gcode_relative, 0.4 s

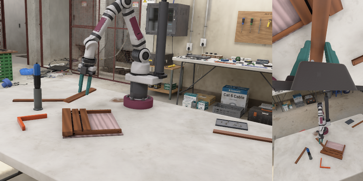R 299 -141 110, 5 -14 -99, 27 -95 15, 30. Camera 1323 849 468, -81 -53 -24, -56 83 5

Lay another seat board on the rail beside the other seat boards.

G91 G1 X43.4 Y77.6 Z-13.2 A-1.8 B-0.2 C17.9 S0.1
